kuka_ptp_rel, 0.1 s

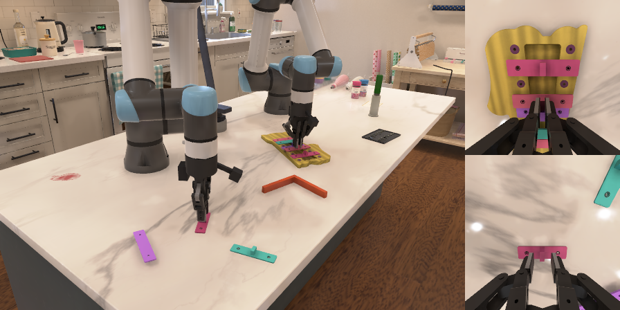R joints -39 6 135 141 90 -72, 446 -558 42, 0 0 -100, 54 -84 0, 28. L joints 37 21 112 132 90 -173, 406 -10 49, -1 1 -100, -50 -87 0, 7. Camera 979 -1115 516, -57 72 -39, 78 62 1

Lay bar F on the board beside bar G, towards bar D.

R: PTP_REL {A1 0.00, A2 0.52, A3 0.19, A4 0.71, A5 0.00, A6 0.00}
L: PTP_REL {A1 0.01, A2 0.22, A3 -0.07, A4 0.15, A5 0.00, A6 0.01}
L: GRIP(0.2)
